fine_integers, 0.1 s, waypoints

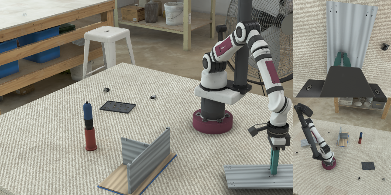R 246 376 49, 0 0 -100, 81 58 0, 7. Camera 1475 824 887, -71 -57 -41, -61 79 -3
24596,37648,4919,-14364,-27928,-56,714

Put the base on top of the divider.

28453,34319,8919,-17198,-26320,36,0
